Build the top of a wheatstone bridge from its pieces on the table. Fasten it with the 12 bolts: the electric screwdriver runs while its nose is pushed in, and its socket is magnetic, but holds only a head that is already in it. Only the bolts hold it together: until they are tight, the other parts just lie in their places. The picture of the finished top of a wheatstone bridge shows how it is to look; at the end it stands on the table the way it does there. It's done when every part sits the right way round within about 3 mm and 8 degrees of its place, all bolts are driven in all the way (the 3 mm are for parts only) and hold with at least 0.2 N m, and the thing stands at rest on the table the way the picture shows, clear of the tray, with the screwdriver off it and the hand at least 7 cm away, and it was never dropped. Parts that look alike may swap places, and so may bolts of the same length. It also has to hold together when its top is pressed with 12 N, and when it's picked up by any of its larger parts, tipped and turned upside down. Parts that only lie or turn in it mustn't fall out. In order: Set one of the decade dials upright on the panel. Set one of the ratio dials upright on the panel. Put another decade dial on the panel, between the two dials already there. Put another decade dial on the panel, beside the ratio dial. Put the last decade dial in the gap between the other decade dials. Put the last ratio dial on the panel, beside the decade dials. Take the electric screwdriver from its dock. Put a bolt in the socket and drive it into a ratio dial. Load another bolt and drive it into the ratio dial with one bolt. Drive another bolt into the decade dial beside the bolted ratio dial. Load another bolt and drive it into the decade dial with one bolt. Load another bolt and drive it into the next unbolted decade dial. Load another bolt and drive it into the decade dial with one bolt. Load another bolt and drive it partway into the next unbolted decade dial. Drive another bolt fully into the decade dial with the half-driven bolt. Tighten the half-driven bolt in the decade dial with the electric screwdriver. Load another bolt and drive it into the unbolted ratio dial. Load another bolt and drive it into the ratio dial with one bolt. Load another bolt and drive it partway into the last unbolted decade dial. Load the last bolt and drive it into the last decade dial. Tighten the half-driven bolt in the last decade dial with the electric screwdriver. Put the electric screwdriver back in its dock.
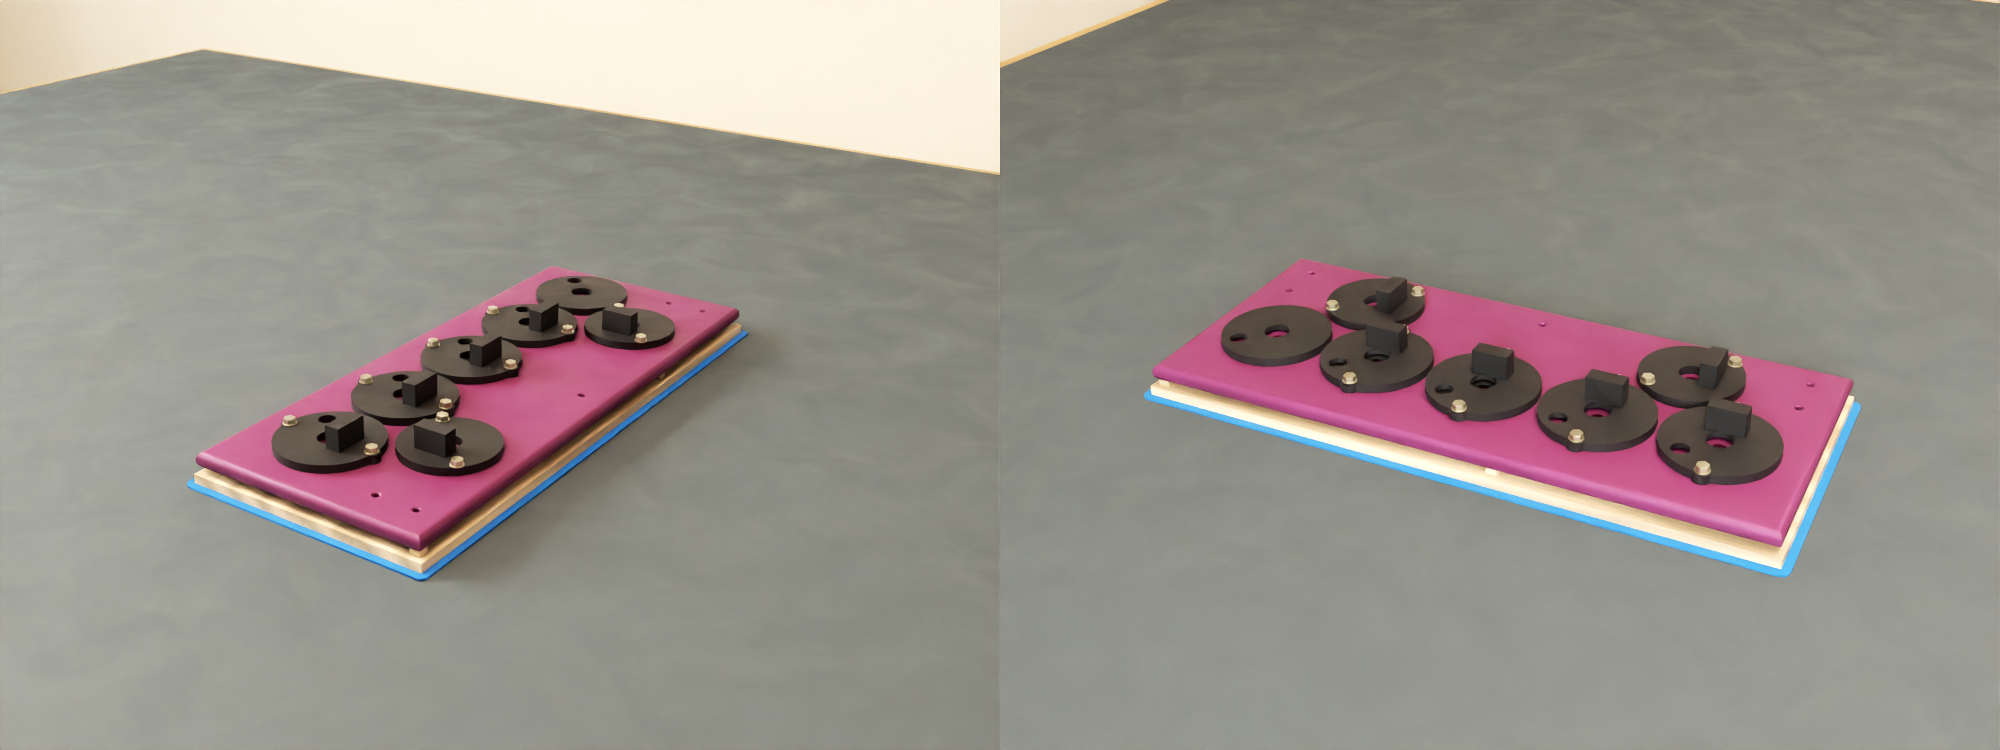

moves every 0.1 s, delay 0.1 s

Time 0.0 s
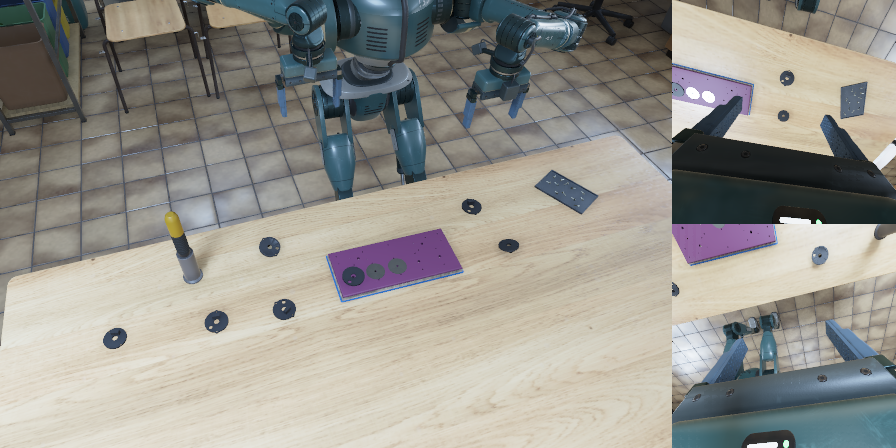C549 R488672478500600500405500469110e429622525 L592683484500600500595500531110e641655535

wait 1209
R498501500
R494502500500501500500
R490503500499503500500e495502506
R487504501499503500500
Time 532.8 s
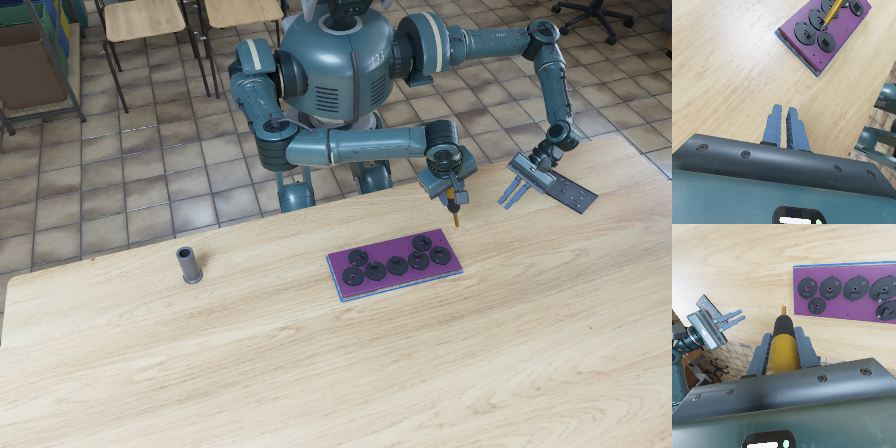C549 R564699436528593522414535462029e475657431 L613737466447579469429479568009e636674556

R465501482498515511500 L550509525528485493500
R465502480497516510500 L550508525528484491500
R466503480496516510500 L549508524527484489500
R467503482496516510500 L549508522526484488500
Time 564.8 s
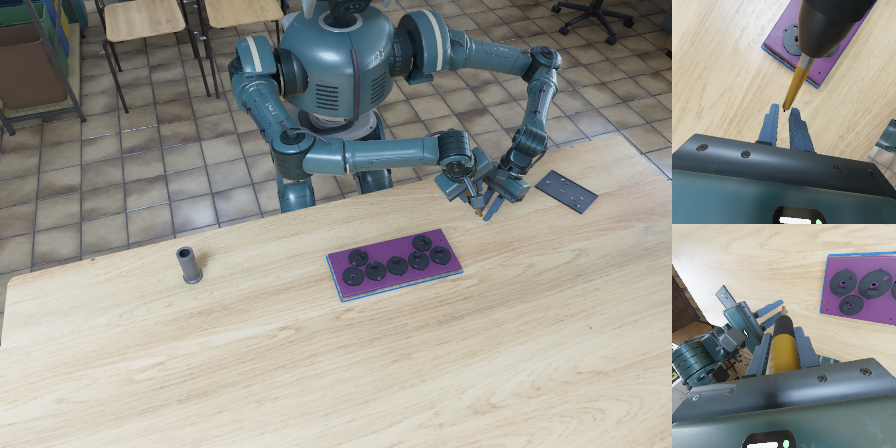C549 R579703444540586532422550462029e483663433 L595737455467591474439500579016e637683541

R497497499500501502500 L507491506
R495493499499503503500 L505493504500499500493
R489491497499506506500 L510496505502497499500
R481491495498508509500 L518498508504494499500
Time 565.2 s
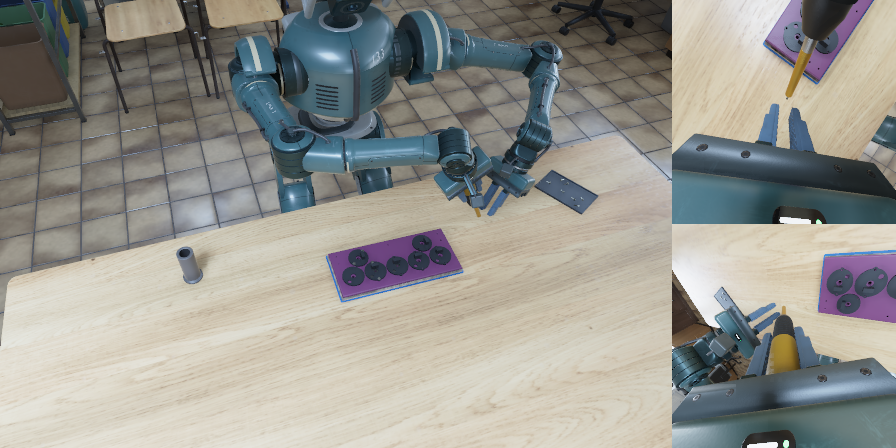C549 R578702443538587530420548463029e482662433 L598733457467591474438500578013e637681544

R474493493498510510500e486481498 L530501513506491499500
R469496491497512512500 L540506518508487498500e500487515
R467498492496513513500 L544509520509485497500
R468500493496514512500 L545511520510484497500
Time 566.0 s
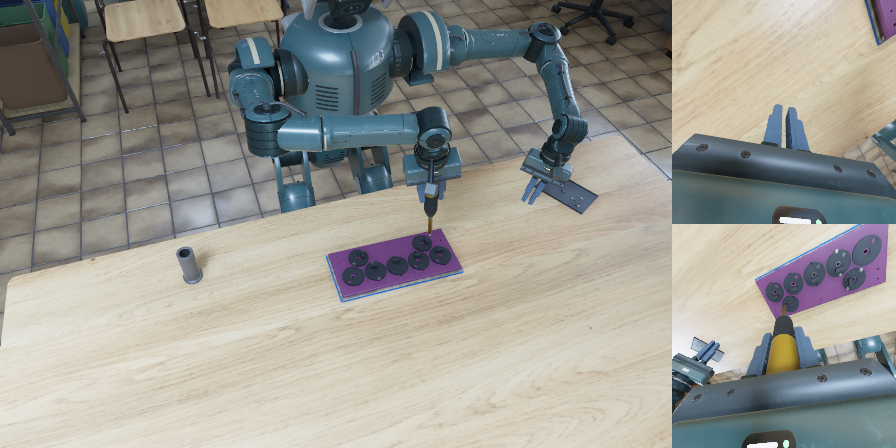C549 R553700437514598511401515494029e470648432 L631739472481597485413490547007e637673554

R472510494496511508500 L548509521508483495500
R480514496497508506500 L548511521507483494500
R488513498498505504500 L549512522507484494500
R494511500 L548511523506485494500
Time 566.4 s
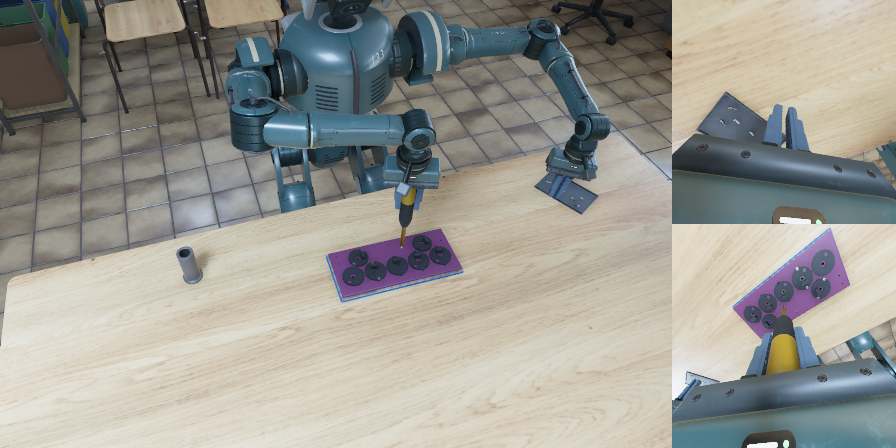C549 R540705434503600502401503510029e465645431 L652743481492599493403493522007e636673556

R498506500 L543511520504488495500
L537512515503491496500
L526512509502495498500
L517509505
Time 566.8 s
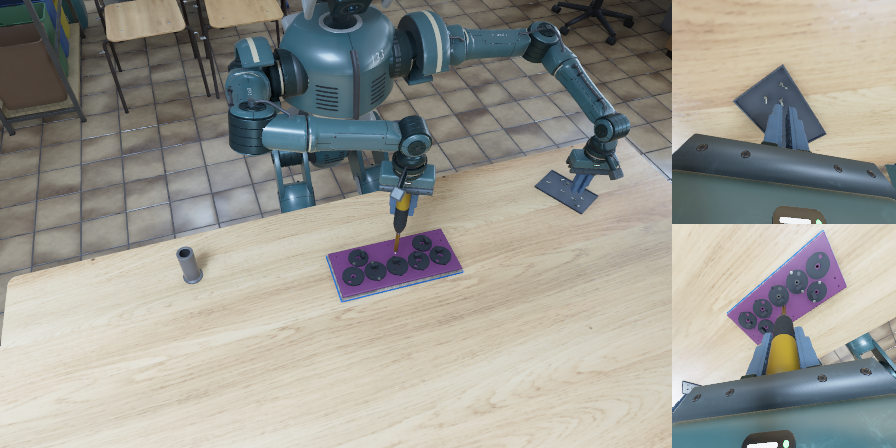C549 R539708434502600502401501512029e464646431 L671748490499600499400499503007e637674554

L509505503500500499500
R500499500499500500500
L500500500
hold
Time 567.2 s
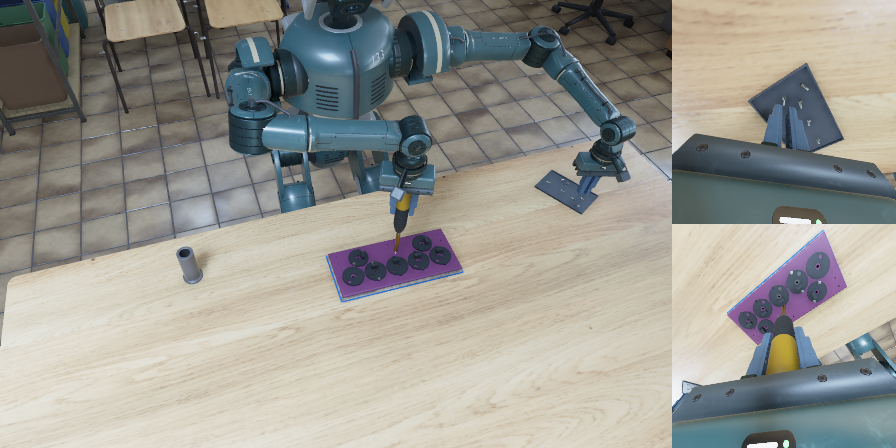C549 R539708434502600501401501511029e464646431 L676751491500600500400500502007e637676552

hold
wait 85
R500500501 L500502500500498500500
R500503501 L500505500500494500500
R499506502 L500509500500492500500
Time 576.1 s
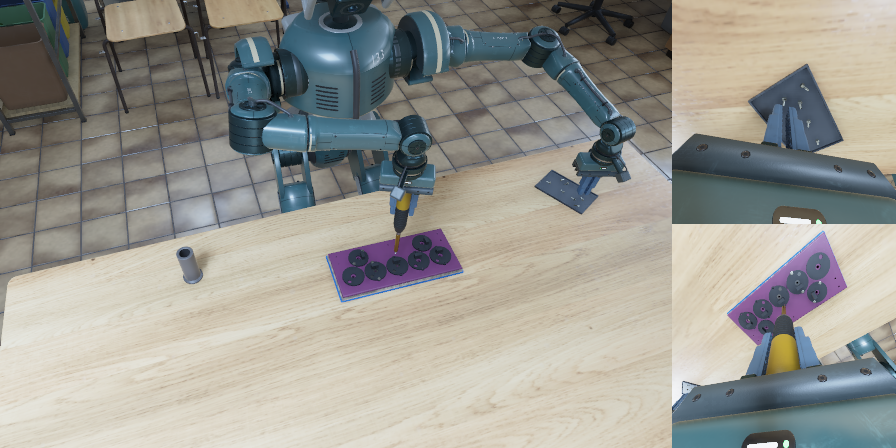C549 R539708434502600501401501511029e464646431 L676751491500600500400500499007e637676552

R499507502 L500510499500493500500
R499507501 L500508499500495500500
R499506500 L500506499
R500504500 L500504500
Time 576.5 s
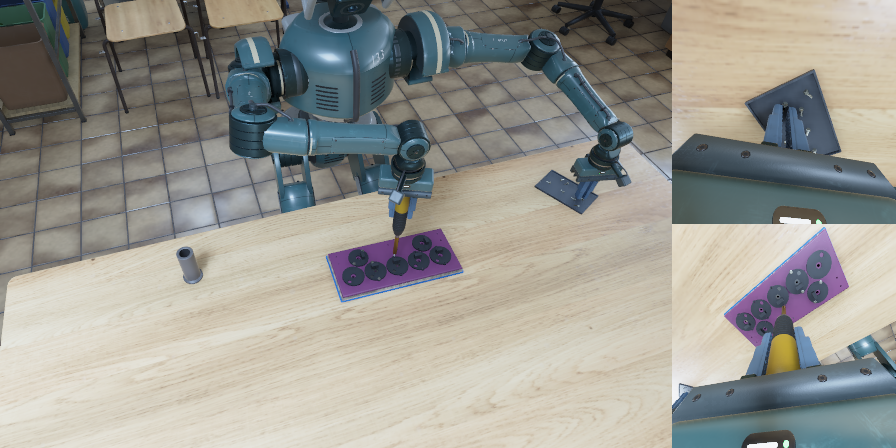C549 R539712435501600501401501511029e464648430 L676755491500600500401500490007e637678551

R500502500 L500502500
R500501501
L500501500500500500493
R500501500
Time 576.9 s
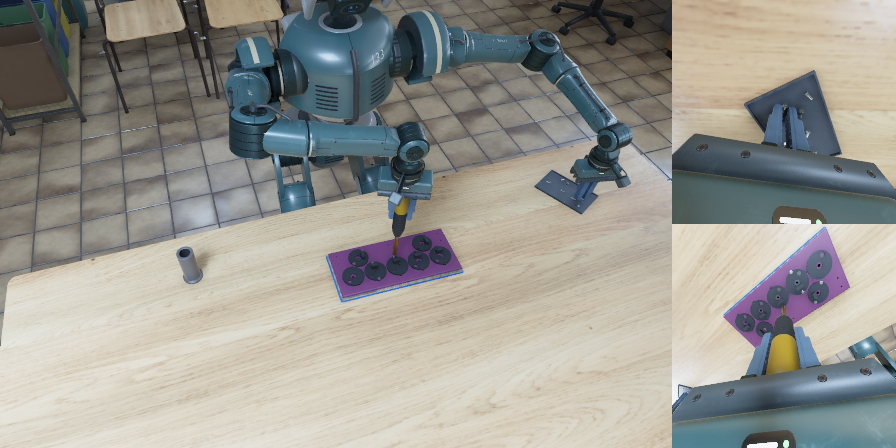C549 R539713435502600500401502512029e464648430 L676756491500600500401500490007e637678551

hold
hold
hold
hold
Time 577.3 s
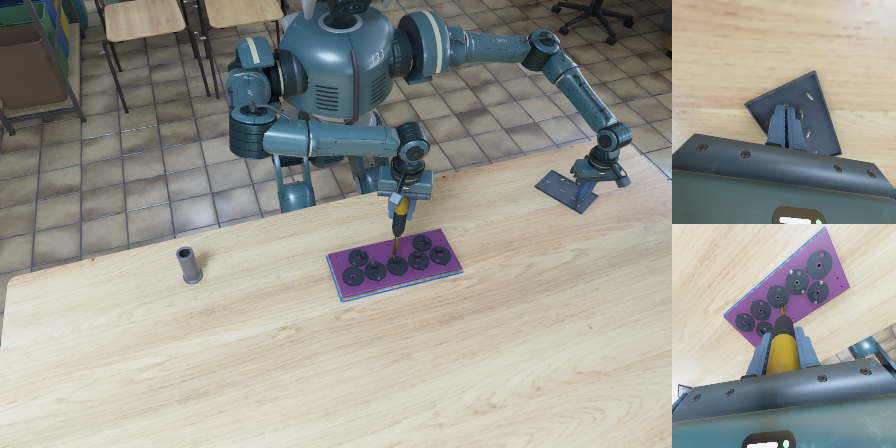C549 R539713435502600501401502511029e464648430 L676756491500600500401500490002e637678551

hold
hold
hold
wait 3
R500499501501500500500
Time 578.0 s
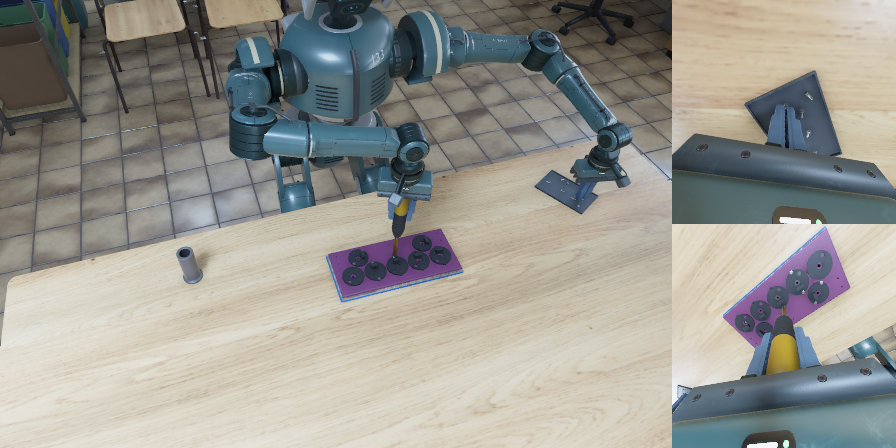C549 R539713435502600501401502511029e464649430 L676756491500600500401500490002e637678551

hold
hold
R500499500
hold
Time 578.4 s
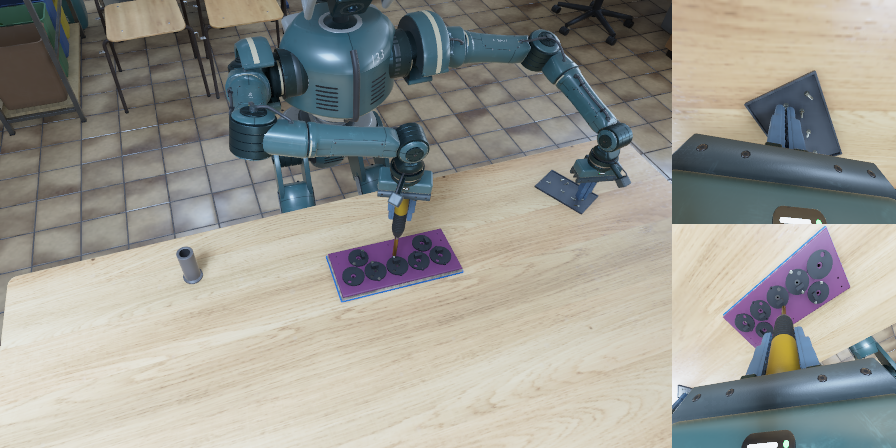C549 R539713435502600501401502511029e464649430 L676756491500600500401500490002e637678551

hold
hold
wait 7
R500499500
R500500499
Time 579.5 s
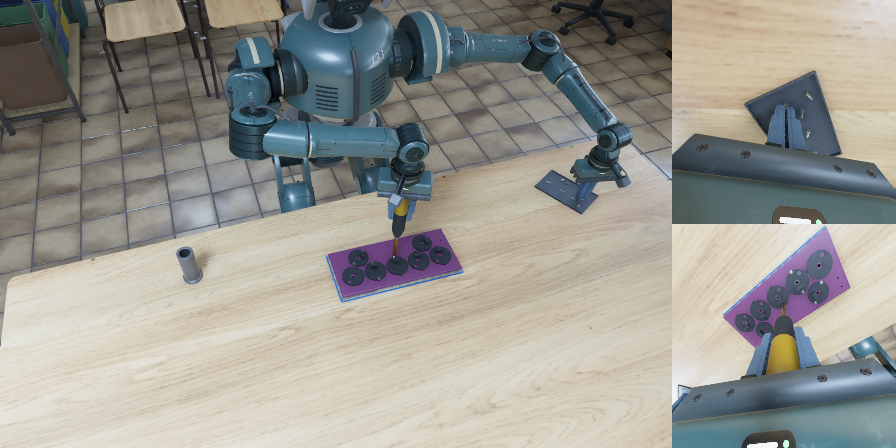C549 R538713435502600501401502511029e464649430 L676756491500600500401500490002e637678551

R499501499
R499502500
hold
R500499501500500501500
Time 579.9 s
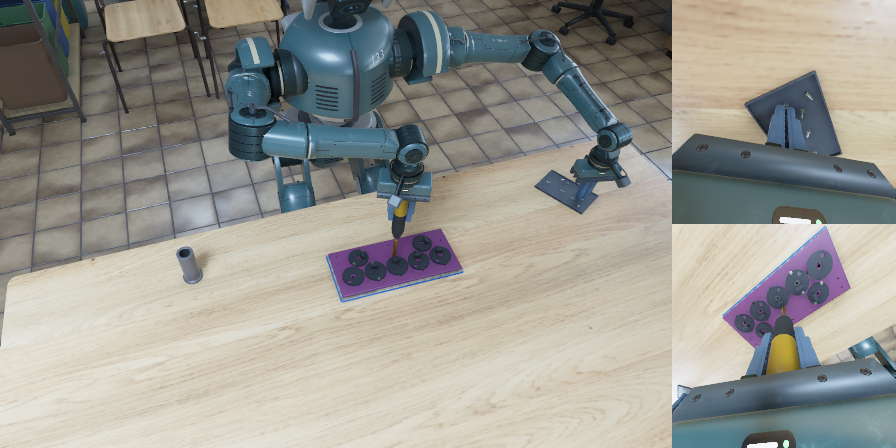C549 R538714435502600501401502511029e464649430 L676756491500600500401500490002e637678551

hold
R500499500
hold
hold
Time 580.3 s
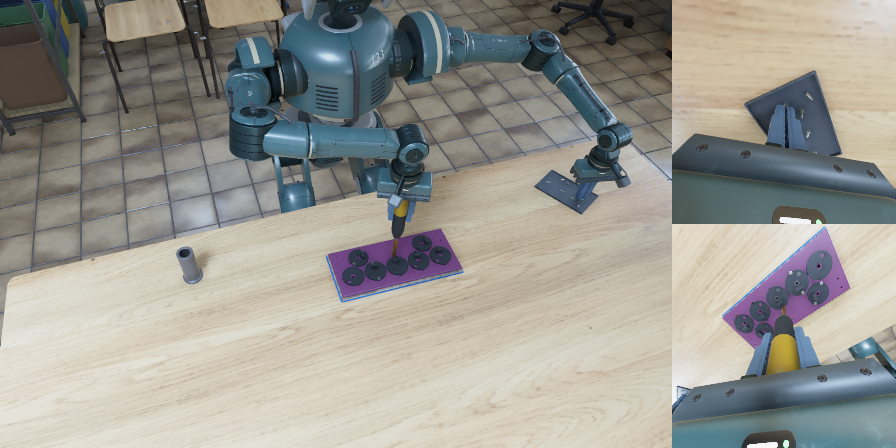C549 R538714435501600501401501511029e464649430 L676756491500600500401500490002e637678551

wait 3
L500499500
R500500500 L500496500
R500501500 L496491498499502501500
R500503500 L489488495497504502500
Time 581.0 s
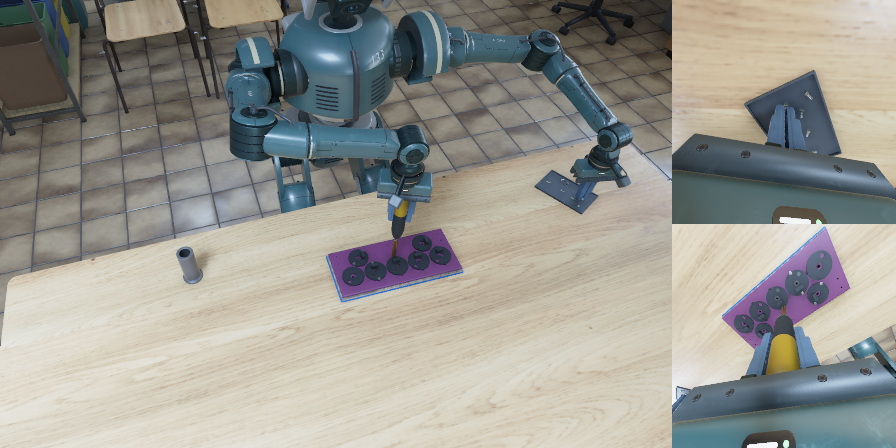C549 R538714435501600501401501511029e464649430 L676755491500600500401500490002e637678551

R500505500 L479489491495508505500
R500507500 L470492489494511507500
R500507500 L463494485492513508500
R500507500 L460496483490515509500
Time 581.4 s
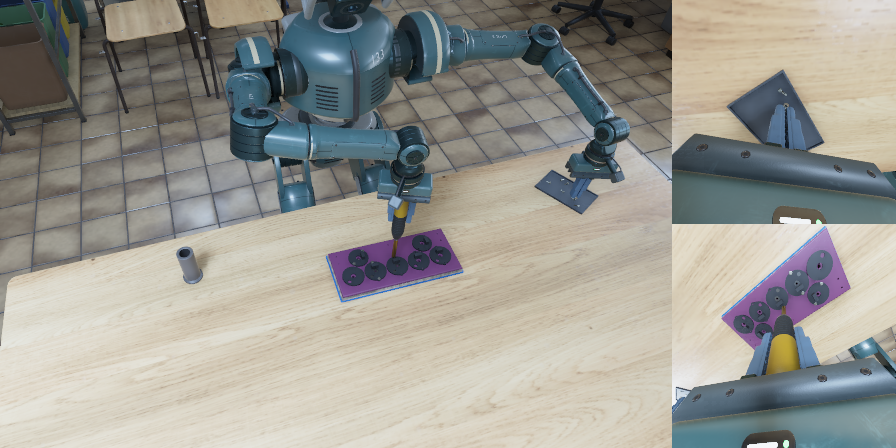C549 R538715435501600501401501512029e464650430 L667751487493600494400493501002e637675554

L458497481489516509500
R500507500e500500500 L458498480489515509500
L458497480488515508500
R500507500 L458496481487515507500
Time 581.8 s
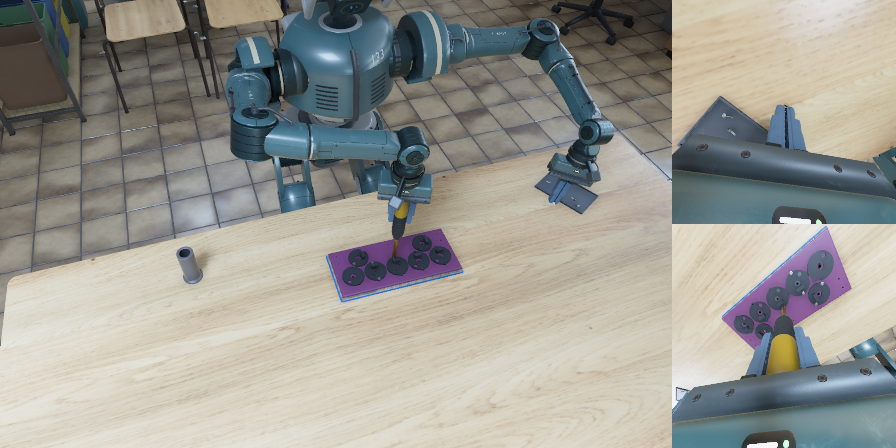C549 R539715434501600501401501511029e464649430 L649749479477596482405483526002e636673556

L458496481487515507500
R499508499 L457496481486514507500
L456495481486514506500
L456495481485513506500
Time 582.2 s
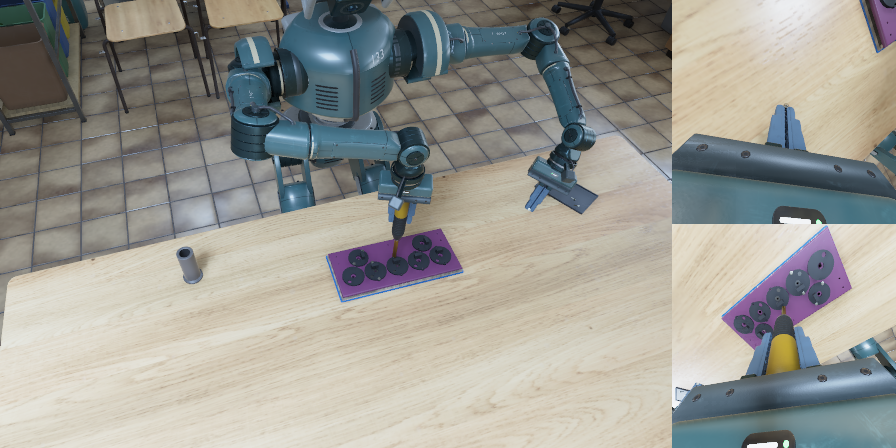C549 R539715435501600501401501511029e465649430 L630747471462588470416481550002e636673557

R499509500 L457496480484513506500
L459497481484513505500
L461497482485511504500
L465497484487509503500
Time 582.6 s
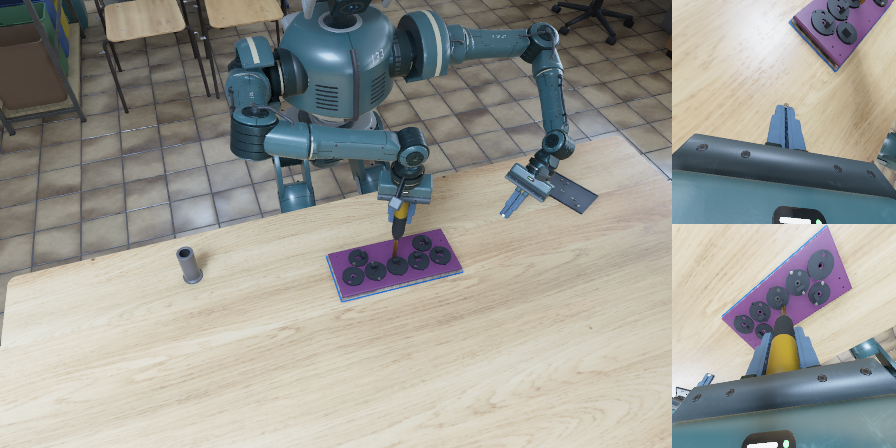C549 R539715435501600501401501511029e464649430 L611745463448576460429489570002e636676555

L473497488489507502500e501504493
L482497493493505502500
L491498496496503501500
R499508500
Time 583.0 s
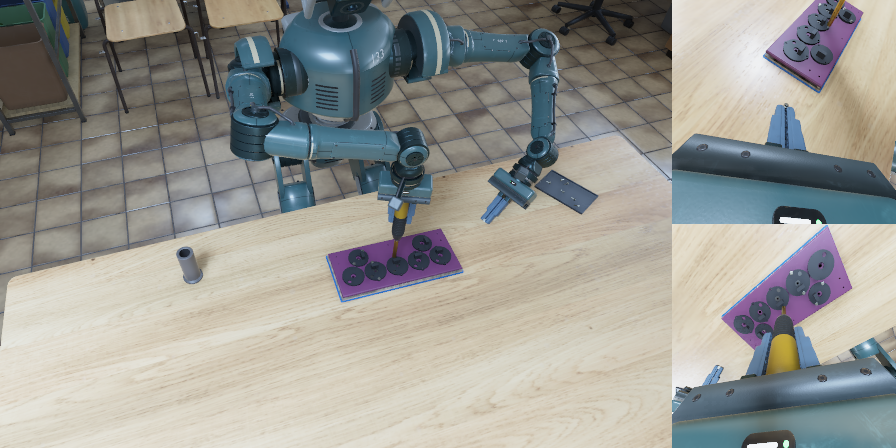C549 R539715435501600501401501511029e464649430 L598744457441566454438499578002e637678552

hold
hold
hold
hold
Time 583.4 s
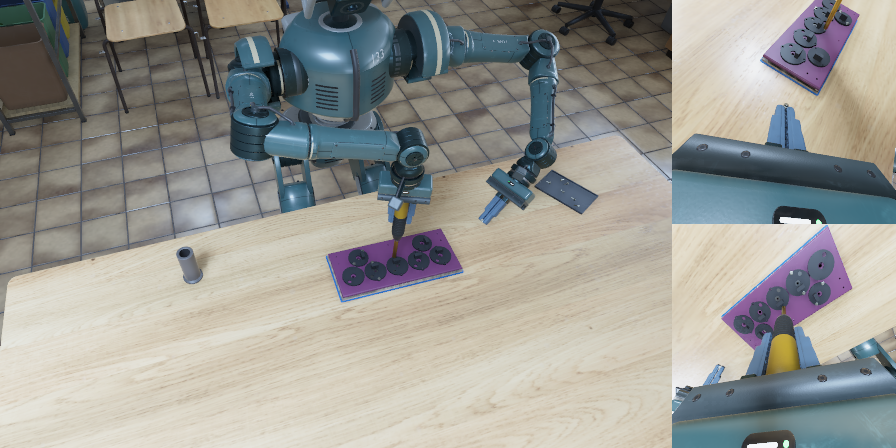C549 R539715435501600501401501511029e464649430 L597744457440566454439500579002e637679552

hold
hold
hold
hold
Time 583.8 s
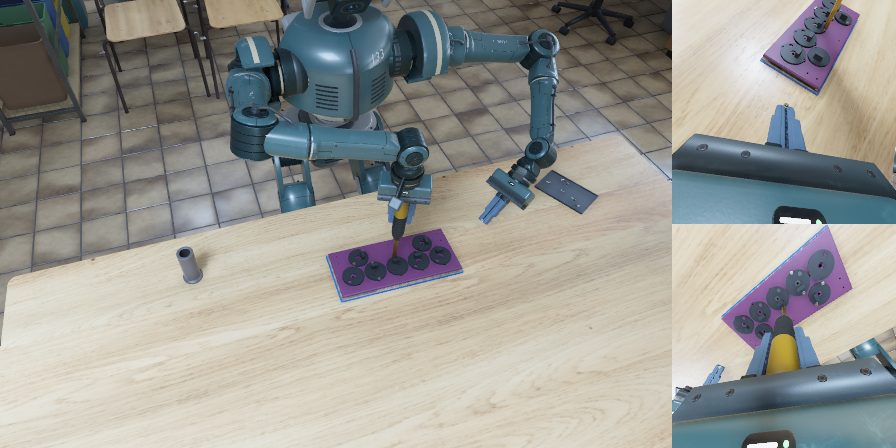C549 R539716435501600501401501511029e464649430 L598744457440566454439500579002e637679552

hold
hold
hold
hold
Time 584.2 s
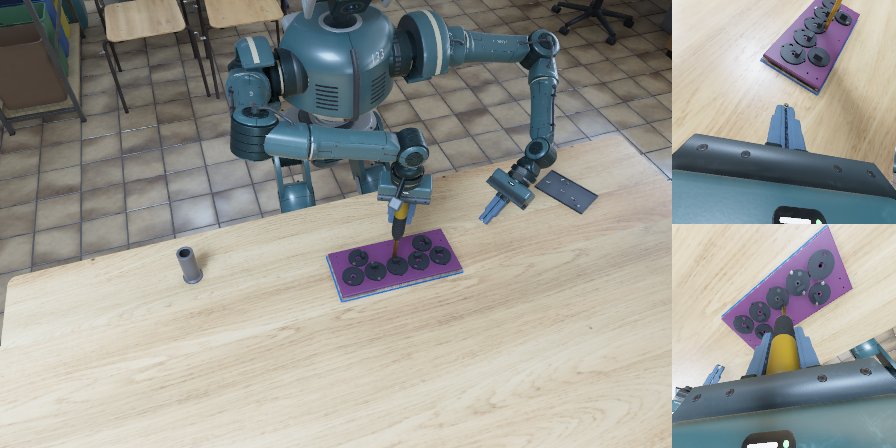C549 R539716435501600501401501511029e464649430 L598744457440566454439500579002e637679552

hold
hold
hold
hold
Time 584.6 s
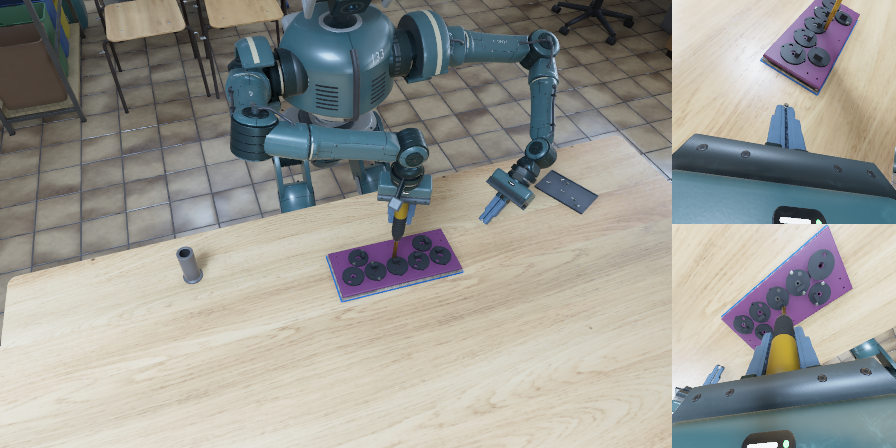C549 R539716435501600501401501511029e464649430 L598744457440566454439500579002e637679552

hold
hold
hold
hold
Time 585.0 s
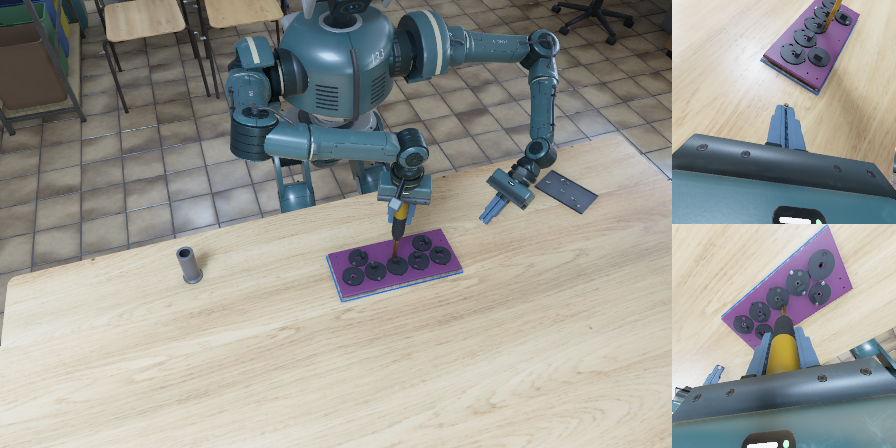C549 R539716435501600501401501511029e464649430 L598744457440566454439500579002e637679552

hold
hold
hold
hold
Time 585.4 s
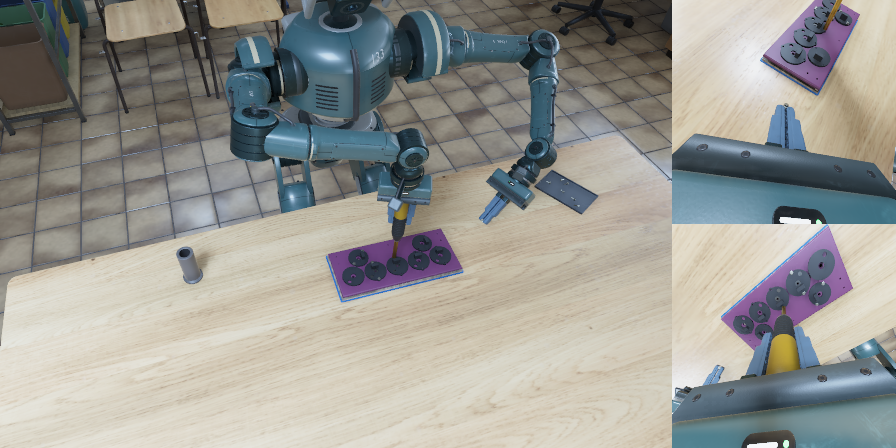C549 R539716435501600501401501511029e464649430 L598744457440566454439500579002e637679552

hold
hold
hold
hold
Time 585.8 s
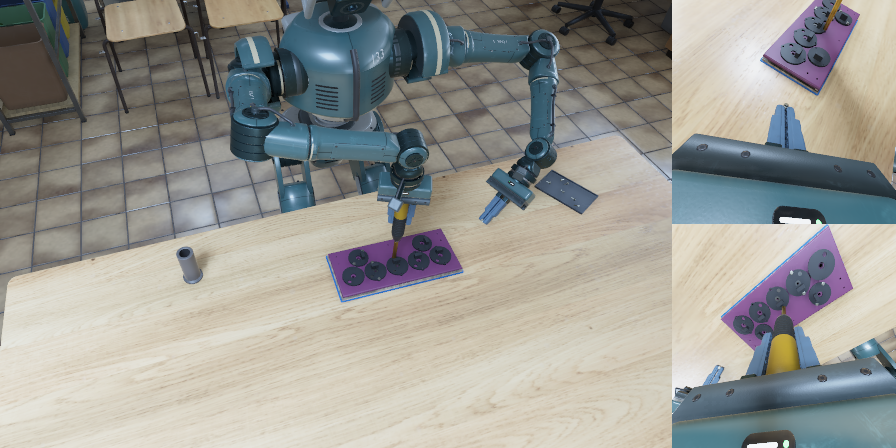C549 R539716435501600501401501511029e464650430 L598744457440566454439500579002e637679552

hold
hold
hold
hold
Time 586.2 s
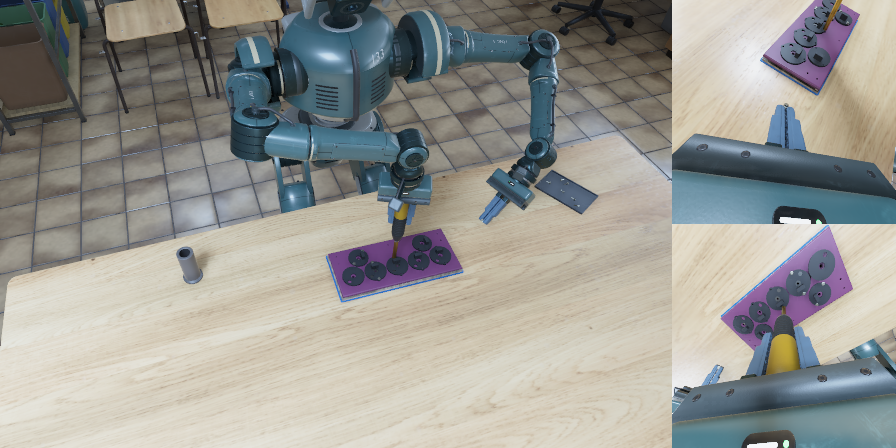C549 R539716435501600501401501511029e464650430 L598744457440566454439500579002e637679552

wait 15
R499504500
R499502500
R499497500
R500493500
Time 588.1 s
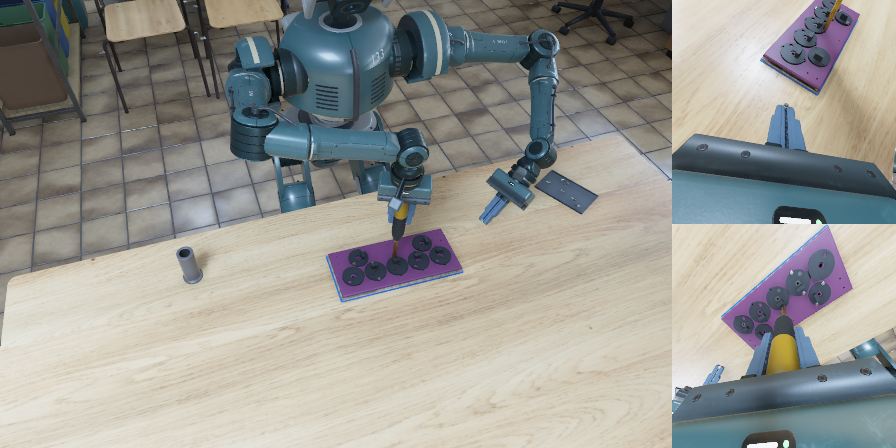C549 R539716435501600501401501511029e464649430 L598744457440566454439500579002e637679552

R502487500501500500500
R505479501501500499500
R511479502502500497500
R517481503504500495500
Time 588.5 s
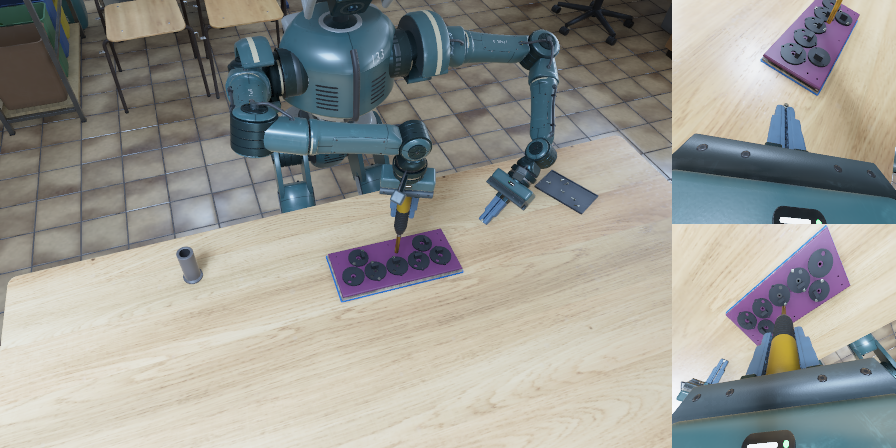C549 R540709435503600502401502512029e464647430 L598744457440566454439500579002e637679552

R524485505505500493500
R530488508506500491500
R534490508507500490500
R535490508507500490500
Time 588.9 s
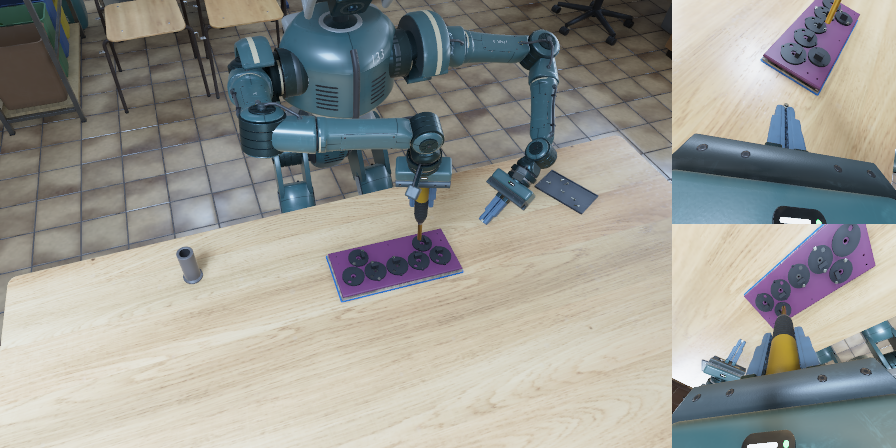C549 R552703437514598511402513512029e469648431 L598744457440566454439500579002e637679552

R534490507507500491500
R534492507507500491500
R534494507508500490500
R533496508507500490500
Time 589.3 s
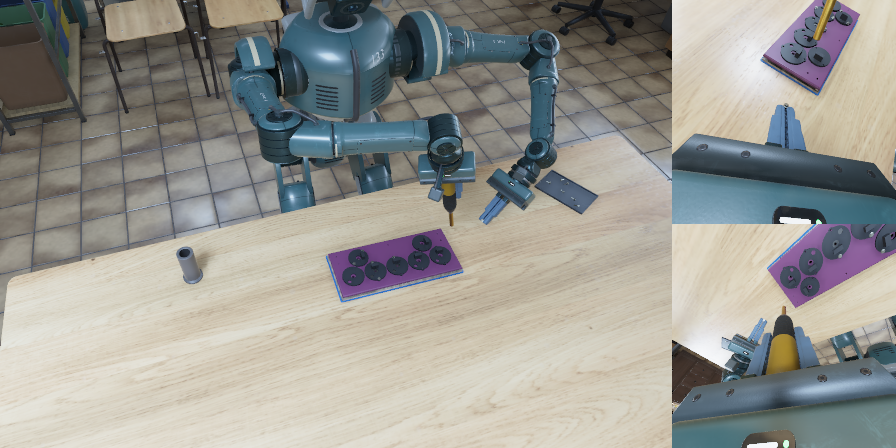C549 R567700440527594522404525514029e477652432 L598744457440566454439500579002e637679552

R527501507506501491500
R521505506505501493500
R513507504504500495500e504508500
R507507503503500497500
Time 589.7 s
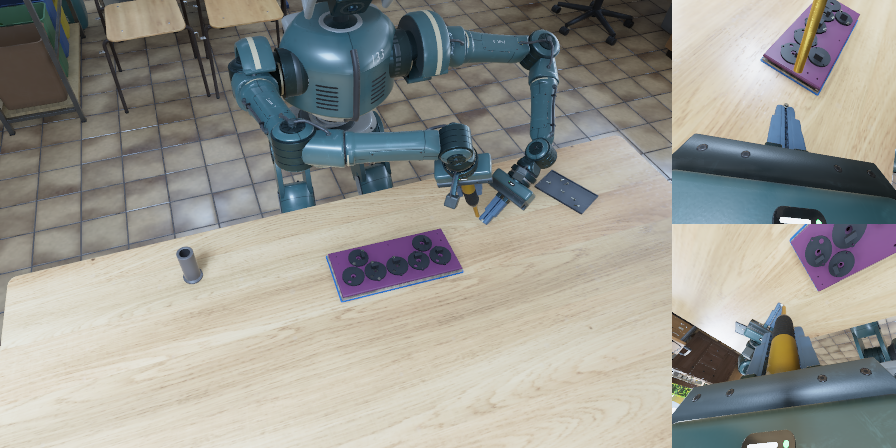C549 R578701443538588530408534517029e483658433 L598744457440566454439500579002e637679552

R502505502501500498500
hold
hold
hold
hold
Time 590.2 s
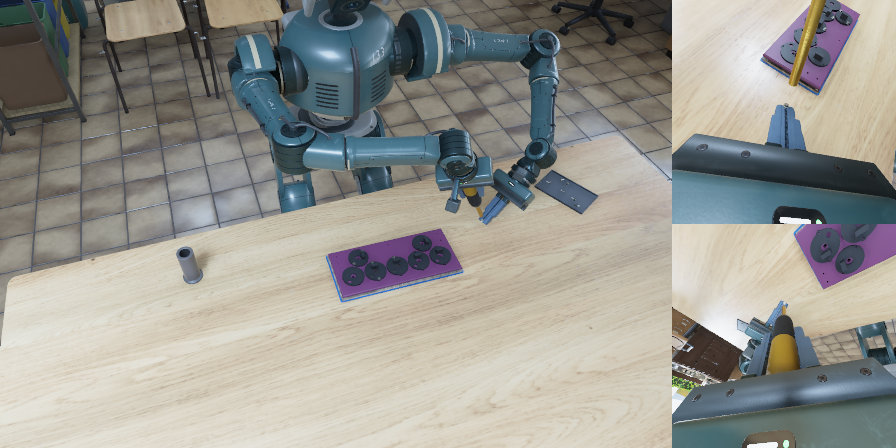C549 R579703444540586531409536518029e483660433 L598744457440566454439500579002e637678552

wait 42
L499497499
L497493497
L496489496
L495487496
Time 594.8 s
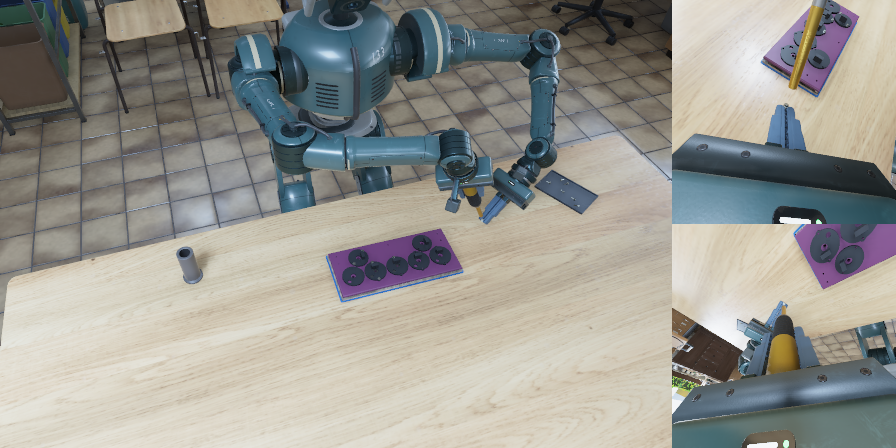C549 R579703444540586531409536518029e483660433 L597742457440566454439500579002e637678551

L495488496
L496492497
L497494499
L498496500
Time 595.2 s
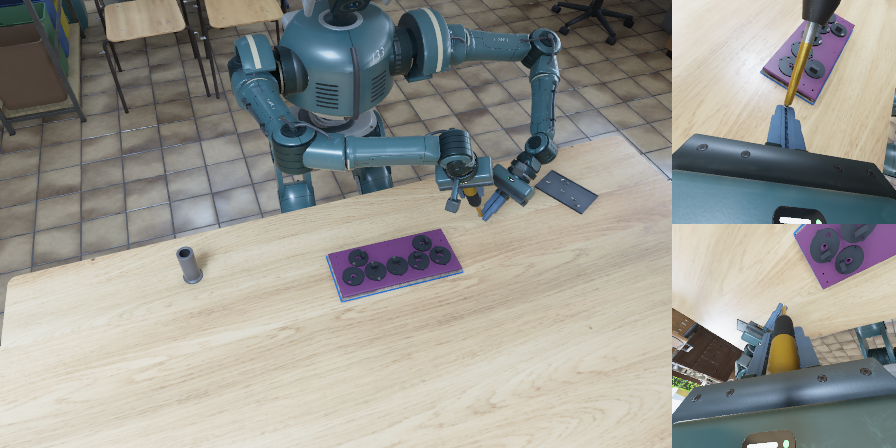C549 R579703444540586531409536518029e483660433 L595738455440566454439500579002e637677551

R499499500498494498500 L499497500
R499501499493485495500 L499498500
R499501500491480493500
R500501501490479492500 L500499499
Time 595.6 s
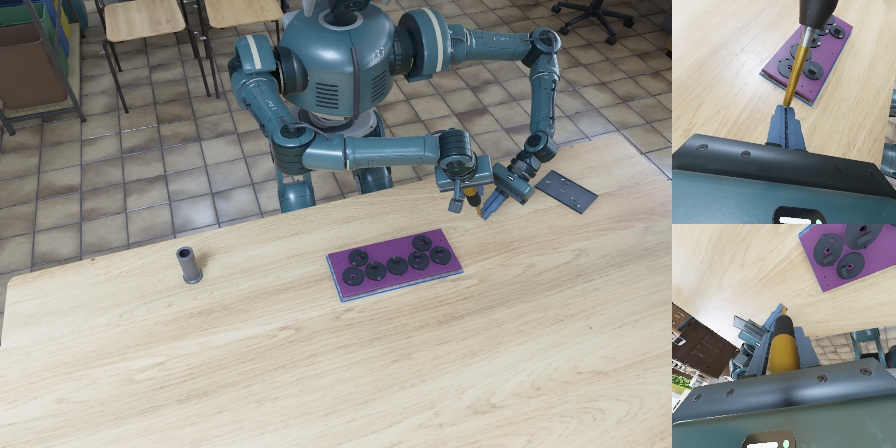C549 R579703444540586531409540506029e483661433 L595737455441566454439500579002e637677551

R500500501490478492500
R500500500490478493500 L500499500
R500500501493484495500 L500499500
R499500501497493498500 L500499500
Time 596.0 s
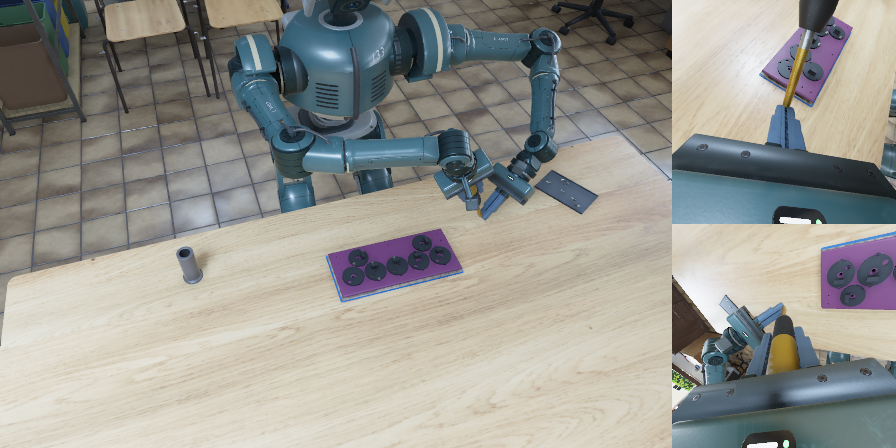C549 R579703443540586531418549470029e483662433 L595736455440566454439500579002e637677551

hold
hold
hold
hold
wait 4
